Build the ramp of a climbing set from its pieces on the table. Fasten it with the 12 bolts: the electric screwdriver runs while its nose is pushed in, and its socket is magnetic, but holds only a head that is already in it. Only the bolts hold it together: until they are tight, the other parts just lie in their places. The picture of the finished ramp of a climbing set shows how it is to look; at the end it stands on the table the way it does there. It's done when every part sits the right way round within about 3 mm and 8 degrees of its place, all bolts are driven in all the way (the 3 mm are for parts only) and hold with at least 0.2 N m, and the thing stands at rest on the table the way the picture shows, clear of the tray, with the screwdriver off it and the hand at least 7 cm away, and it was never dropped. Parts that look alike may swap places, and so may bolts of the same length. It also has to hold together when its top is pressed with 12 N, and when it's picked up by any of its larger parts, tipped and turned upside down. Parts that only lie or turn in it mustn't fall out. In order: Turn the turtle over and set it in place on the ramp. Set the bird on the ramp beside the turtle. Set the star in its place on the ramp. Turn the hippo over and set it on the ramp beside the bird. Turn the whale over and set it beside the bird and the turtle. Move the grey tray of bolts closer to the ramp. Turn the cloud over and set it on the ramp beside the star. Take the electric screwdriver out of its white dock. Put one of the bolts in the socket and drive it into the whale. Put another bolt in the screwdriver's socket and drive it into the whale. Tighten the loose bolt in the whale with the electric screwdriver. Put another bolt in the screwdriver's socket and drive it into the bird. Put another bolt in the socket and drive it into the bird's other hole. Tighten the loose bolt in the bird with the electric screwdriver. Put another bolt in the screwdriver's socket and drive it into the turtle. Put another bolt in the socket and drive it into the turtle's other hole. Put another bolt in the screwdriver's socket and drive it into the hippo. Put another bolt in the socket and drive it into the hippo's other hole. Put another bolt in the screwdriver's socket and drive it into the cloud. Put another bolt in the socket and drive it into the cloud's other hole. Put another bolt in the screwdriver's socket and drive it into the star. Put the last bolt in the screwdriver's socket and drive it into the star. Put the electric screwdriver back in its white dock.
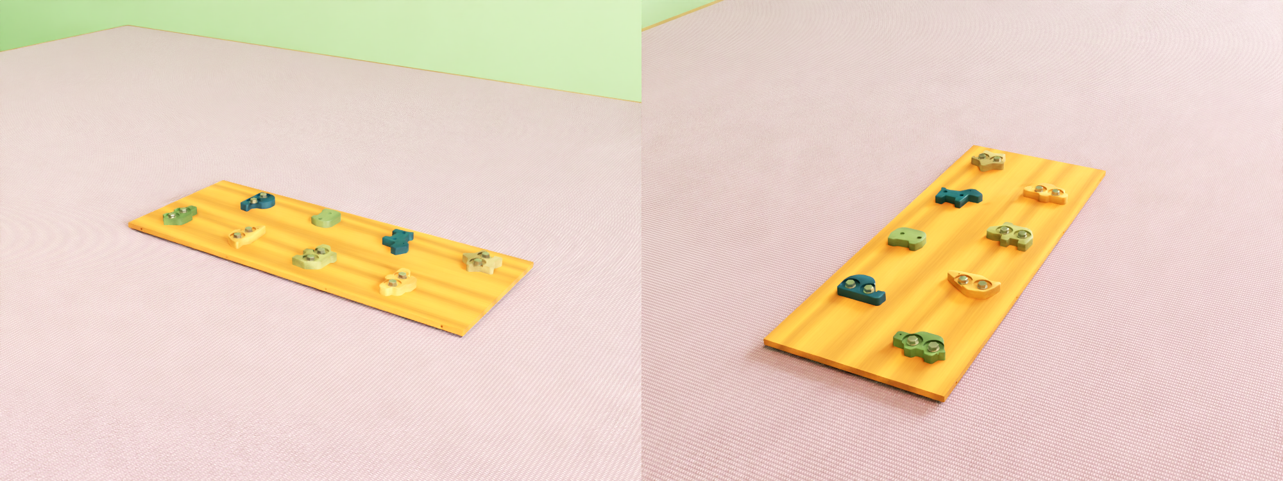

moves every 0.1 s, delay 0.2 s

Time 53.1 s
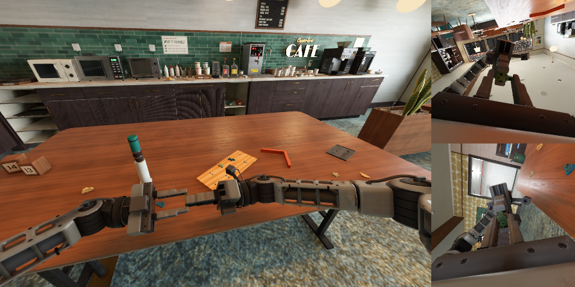C531 R480581315402499481491591541019e597561297 L482581316598501521481458589034e385570248 E488530

hold
hold
hold
hold
